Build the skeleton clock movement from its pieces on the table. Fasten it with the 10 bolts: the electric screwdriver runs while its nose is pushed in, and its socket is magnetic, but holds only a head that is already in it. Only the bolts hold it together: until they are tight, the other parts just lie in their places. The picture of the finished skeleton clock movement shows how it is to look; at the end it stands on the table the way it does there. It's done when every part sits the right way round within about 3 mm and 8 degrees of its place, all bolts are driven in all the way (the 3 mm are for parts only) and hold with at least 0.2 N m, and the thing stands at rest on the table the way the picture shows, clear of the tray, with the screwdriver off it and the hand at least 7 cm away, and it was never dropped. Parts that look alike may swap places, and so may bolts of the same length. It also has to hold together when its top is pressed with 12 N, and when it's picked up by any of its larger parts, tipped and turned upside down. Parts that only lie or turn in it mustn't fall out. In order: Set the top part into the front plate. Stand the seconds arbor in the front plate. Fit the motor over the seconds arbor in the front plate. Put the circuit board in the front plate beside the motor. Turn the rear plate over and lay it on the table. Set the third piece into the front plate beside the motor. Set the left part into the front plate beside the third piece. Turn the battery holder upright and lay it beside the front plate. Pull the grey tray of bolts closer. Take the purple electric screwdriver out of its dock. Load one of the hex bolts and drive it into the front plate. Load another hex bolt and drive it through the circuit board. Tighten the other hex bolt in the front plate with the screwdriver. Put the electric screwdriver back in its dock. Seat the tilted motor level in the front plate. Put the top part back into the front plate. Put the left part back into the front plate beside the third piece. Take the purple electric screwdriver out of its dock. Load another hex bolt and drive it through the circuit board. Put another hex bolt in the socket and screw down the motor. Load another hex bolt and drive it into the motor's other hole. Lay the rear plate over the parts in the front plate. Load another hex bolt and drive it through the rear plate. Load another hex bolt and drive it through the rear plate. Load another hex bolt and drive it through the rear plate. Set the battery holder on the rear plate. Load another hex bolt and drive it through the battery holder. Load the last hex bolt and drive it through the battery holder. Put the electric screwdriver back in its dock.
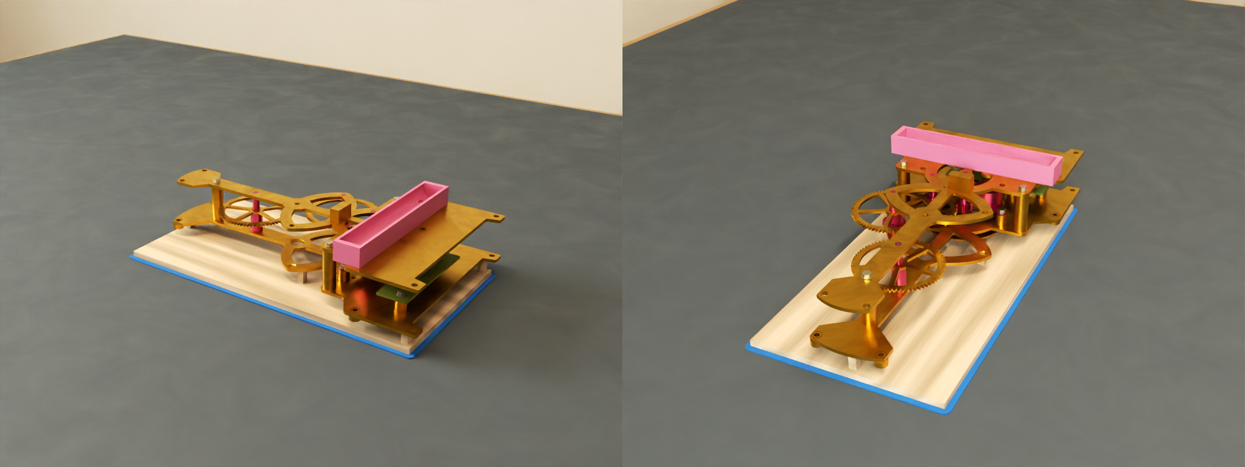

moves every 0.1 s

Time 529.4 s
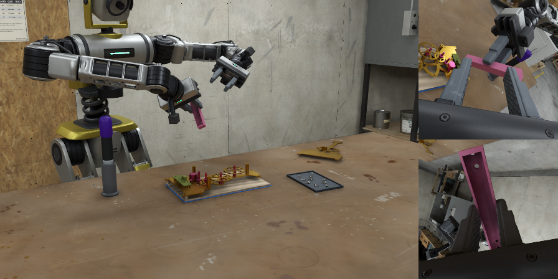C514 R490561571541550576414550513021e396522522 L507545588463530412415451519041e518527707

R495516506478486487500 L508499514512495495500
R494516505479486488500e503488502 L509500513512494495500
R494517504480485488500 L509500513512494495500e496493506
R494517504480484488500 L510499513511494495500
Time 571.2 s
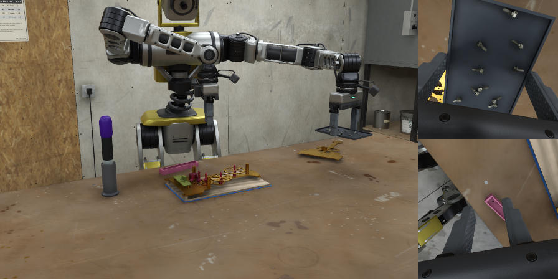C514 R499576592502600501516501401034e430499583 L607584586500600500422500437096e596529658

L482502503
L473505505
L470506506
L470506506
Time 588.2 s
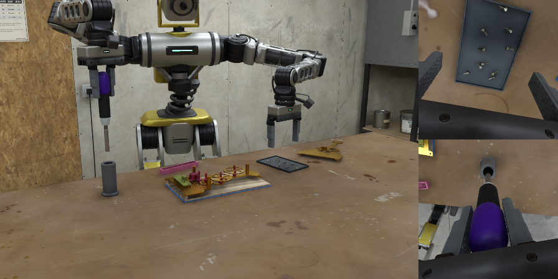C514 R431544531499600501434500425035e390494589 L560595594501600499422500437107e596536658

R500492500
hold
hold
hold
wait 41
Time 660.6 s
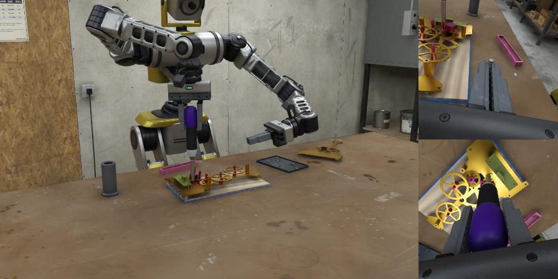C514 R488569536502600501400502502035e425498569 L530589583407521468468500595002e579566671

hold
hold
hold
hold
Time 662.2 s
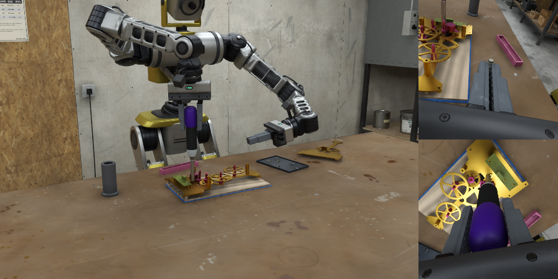C514 R488569536502600501400502502035e425498569 L530589583407521468468500595002e579566671

hold
hold
hold
hold
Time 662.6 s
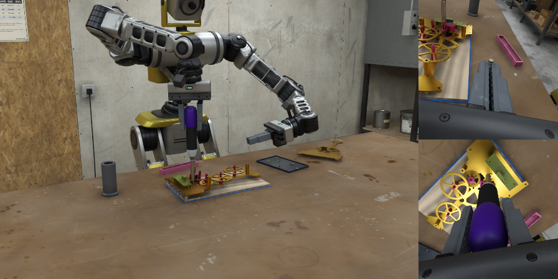C514 R488569536502600501400502502035e425498569 L530589583407521468468500595002e579566671

hold
hold
hold
hold
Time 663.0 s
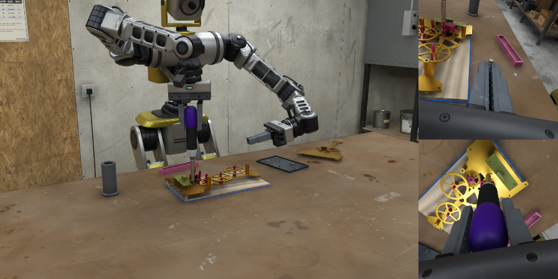C514 R488569536502600501400502502035e425498569 L530589583407521468468500595002e579566671

hold
hold
hold
hold
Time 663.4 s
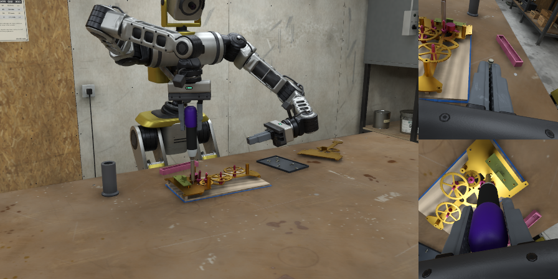C514 R488569536502600501400502502035e425498569 L530589583407521468468500595002e579566671

hold
hold
hold
hold
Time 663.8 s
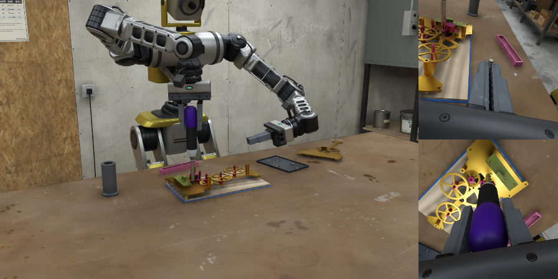C514 R488569536502600501400502502035e425498569 L530589583407521468468500595002e579566671

hold
hold
hold
hold
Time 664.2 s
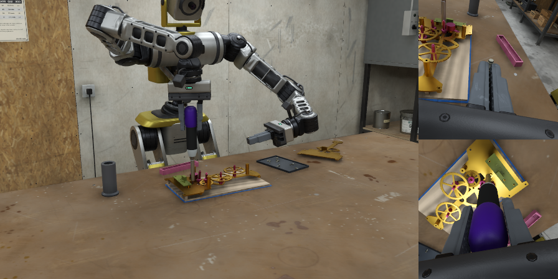C514 R488569536502600501400502502035e425498569 L530589583407521468468500595002e579566671

hold
hold
hold
hold
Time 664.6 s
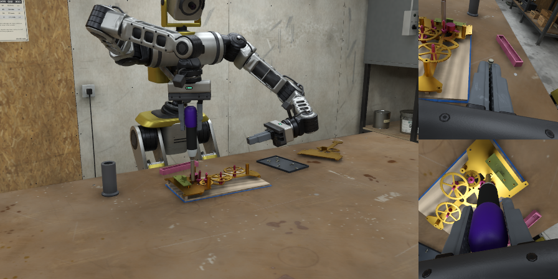C514 R488569536502600501400502502035e425498569 L530589583407521468468500595002e579566671

hold
hold
hold
hold
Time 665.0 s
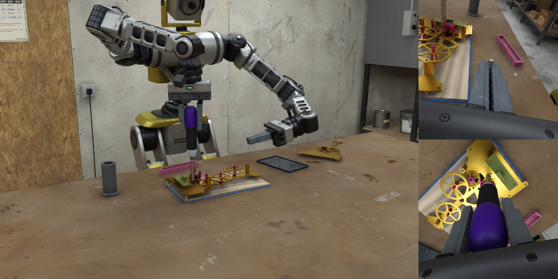C514 R488569536502600501400502502035e425498569 L530589583407521468468500595002e579566671

hold
hold
hold
hold
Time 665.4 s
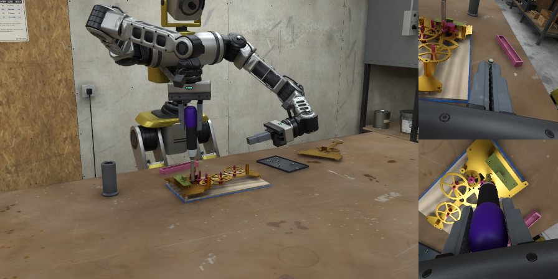C514 R488569536502600501400502502035e425498569 L530589583407521468468500595002e579566671

hold
hold
hold
hold
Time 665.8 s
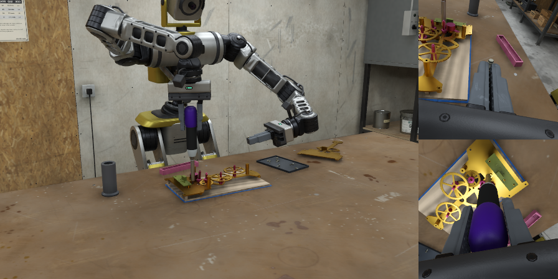C514 R488569536502600501400502502035e425498569 L530589583407521468468500595002e579566671

hold
hold
hold
hold
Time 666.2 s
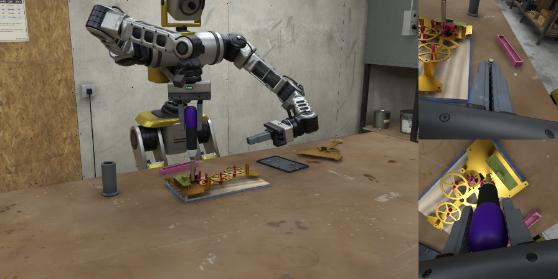C514 R488569536502600501400502502035e425498569 L530589583407521468468500595002e579566671

hold
hold
hold
hold
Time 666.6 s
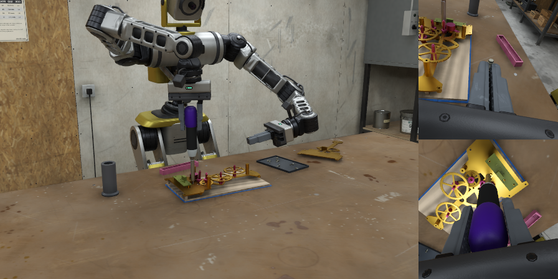C514 R488569536502600501400502502035e425498569 L530589583407521468468500595002e579566671

hold
hold
hold
hold
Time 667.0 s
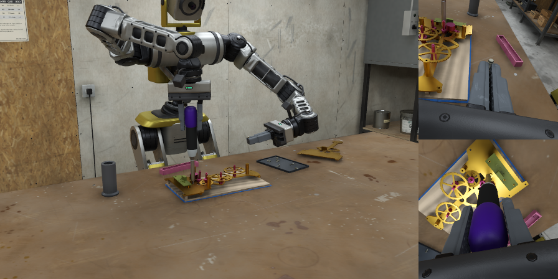C514 R488569536502600501400502502035e425498569 L530589583407521468468500595002e579566671

hold
hold
R498503500
R499502500
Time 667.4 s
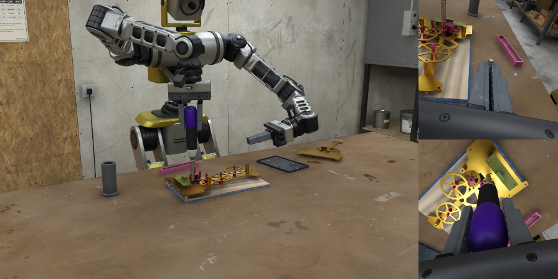C514 R488568536502600501400502502035e425498570 L530589583407521468468500595002e579566671

R500501500
R501500500
R501500500
R501499500
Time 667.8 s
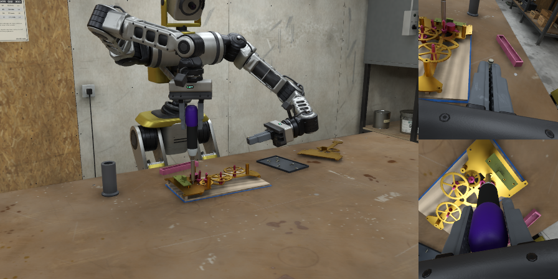C514 R488568536501600501400500502035e426498570 L530589582407521468468500595002e579566671

R501498500
R501497500
R501496500
R500495500
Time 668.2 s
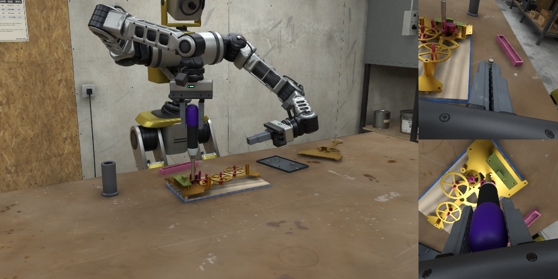C514 R489568536500600501400500503035e427497570 L530589582407521468468500595002e579566671

R500495499
R500495499
R501495499
R500495500
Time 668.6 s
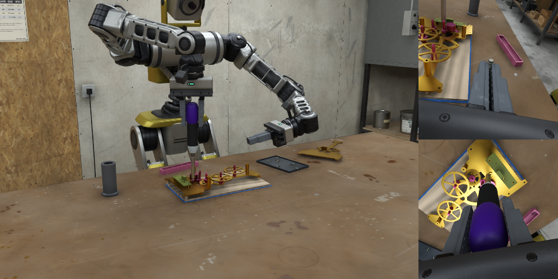C514 R489566536500600502400500503035e427497570 L530589582407521468468500595002e579566671

R500495500
R500495500 L500500500
R500493501
R499490501
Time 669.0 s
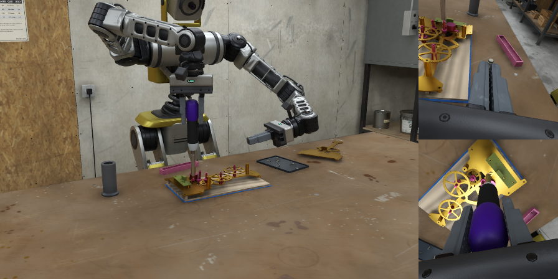C514 R489564536500600501400500503035e426496570 L530589582407521468468500595002e579566671

R499488501
R500487500
R500488500
R501490501
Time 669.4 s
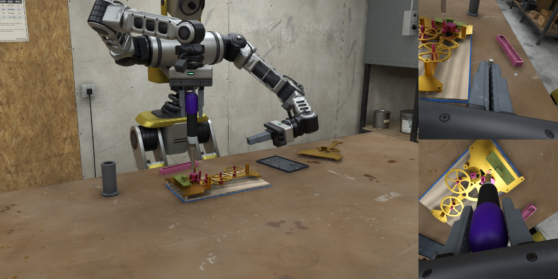C514 R489559536500600501400500503035e426494571 L530589582407521468468500595002e579566671

R500494501
R500497500
hold
hold
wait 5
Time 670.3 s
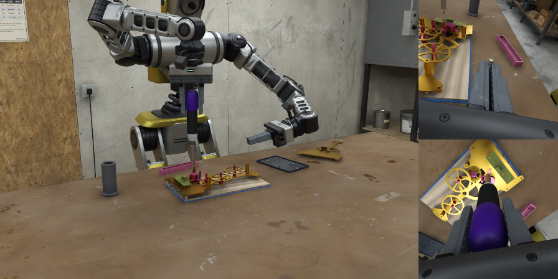C514 R489557536500600501400500503035e426494571 L530589582407521468468500595002e579566671

hold
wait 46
R501500500
R503506500
R505511500
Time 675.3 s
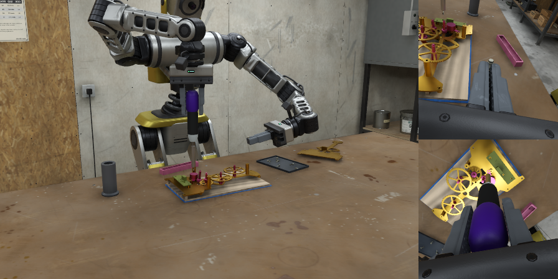C514 R489558536500600501400500503035e427494571 L530589582407521468468500595002e579566671

R504512500
R503510501
R502508501
R501506500
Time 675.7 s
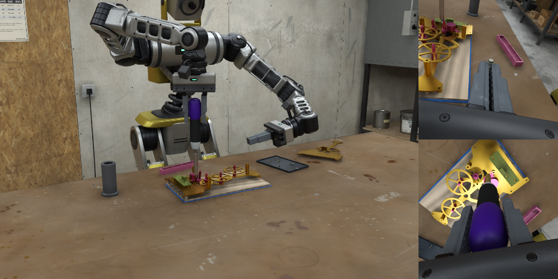C514 R491564536500600501400500502035e428496570 L530589582407521468468500595002e579566671

R501504500
R500503500
R500502500
R500502500
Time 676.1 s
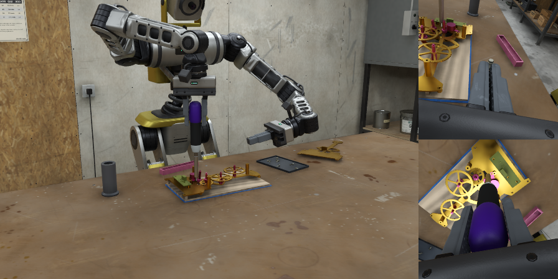C514 R491566536500600501400500502035e428497570 L530589582407521468468500595002e579566671

R500502500
R500503500
hold
hold
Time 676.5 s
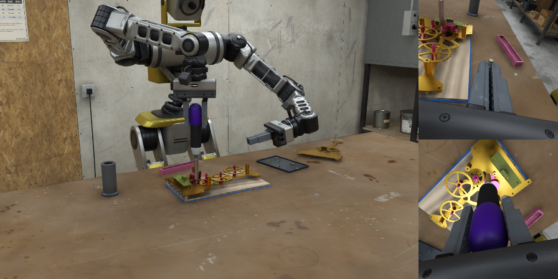C514 R491567536500600501400500503035e428498570 L530589582407521468468500595002e579566671

R499499500
R498499500
R497499500
hold
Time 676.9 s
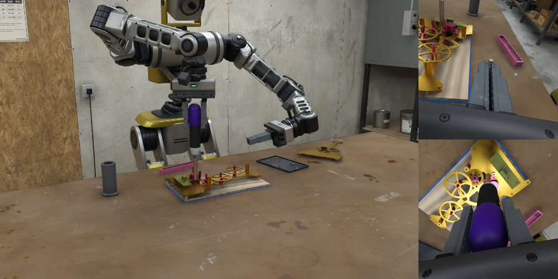C514 R490567536500600501400500503035e428498569 L530589582407521468468500595002e579566671

R499499500
R498499500
R497499500
hold
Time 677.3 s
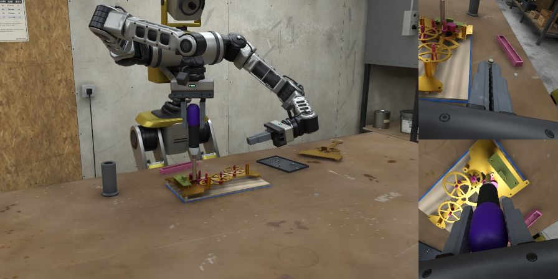C514 R489567536500600501400500502035e427498569 L530589582407521468468500595002e579566671

R498499500
R498499500
R498498500
R498498501
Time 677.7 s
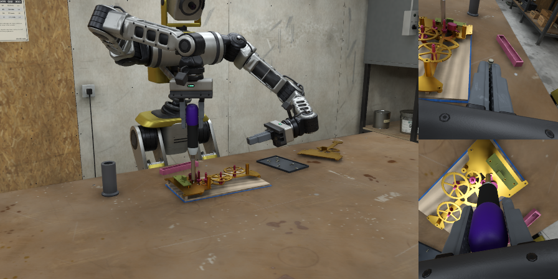C514 R489567536500600501400500503035e426498570 L530589582407521468468500595002e579566671

hold
R499499500
R499499500
hold
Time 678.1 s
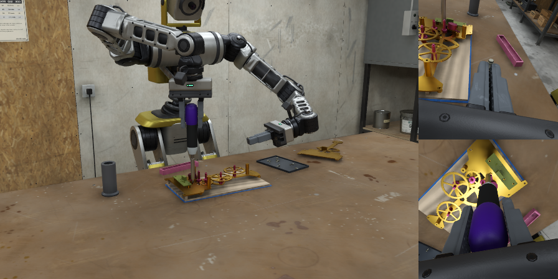C514 R488567536501600501400501503035e426498570 L530589582407521468468500595002e579566671

R501499500
R502499500
R503499500
R502498499
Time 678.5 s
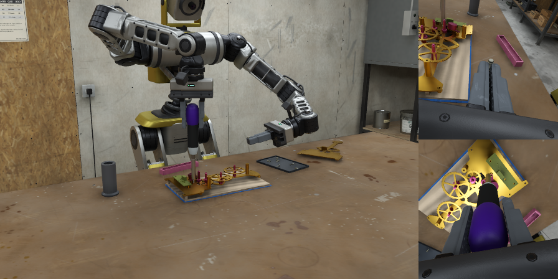C514 R489567536500600501400500503035e427498569 L530589582407521468468500595002e579566671

R501496500
R500494501
R501492501
R500491500
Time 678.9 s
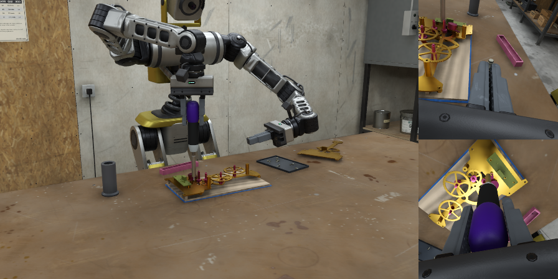C514 R489565536500600501400500503035e427497570 L530589582407521468468500595002e579566671

R498489501
R495488502
R495488502
R497490501
